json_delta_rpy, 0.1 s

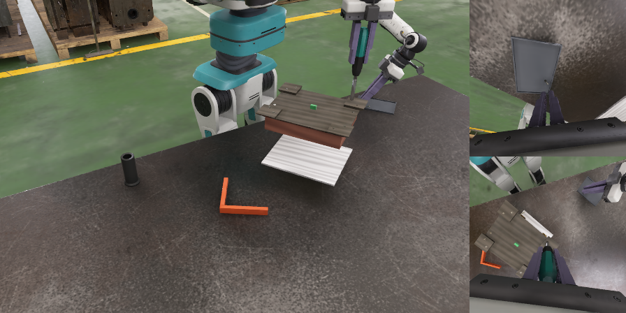R 526 -66 324, 1 -1 -100, 67 74 0, 27. L 434 242 44, -40 -31 -86, 60 -80 1, 8. Base. Camera 1045 -1125 802, -56 58 -59, 72 69 0

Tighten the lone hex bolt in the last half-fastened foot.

{"right": {"position": {"x": -0.1, "y": 0.0, "z": 1.0}, "grip": 0.00}, "left": {"grip": 0.07}}
